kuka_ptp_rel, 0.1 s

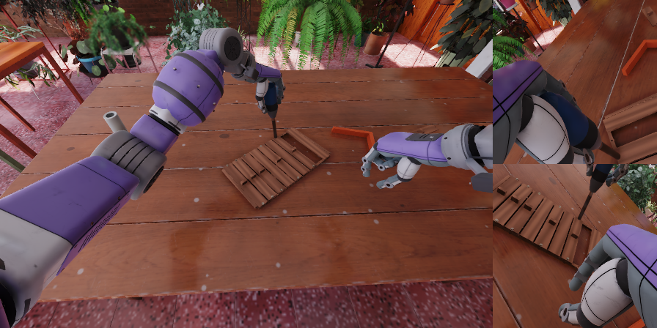R joints 72 61 -36 120 75 -70 0, 483 -197 133, 0 0 -100, 71 71 0, 9, tips 15 30 124, 15 64 125, 7 44 74, -10 40 66. L joints 88 15 -30 72 50 -72 -7, 686 58 147, 7 -19 -98, -82 56 -16, 39, tips 15 -20 124, 21 -74 125, 4 -74 125, -12 -74 122. Torso joints 356. Base. Head 13 50. Camera 182 17 471, 63 14 -77, 22 -97 0

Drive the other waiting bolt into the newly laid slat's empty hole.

R: GRIP(8.8)
L: PTP_REL {A1 -0.57, A2 0.29, A3 0.12, A4 0.81, A5 -0.07, A6 0.66, A7 -0.30}
L: GRIP(40.7)
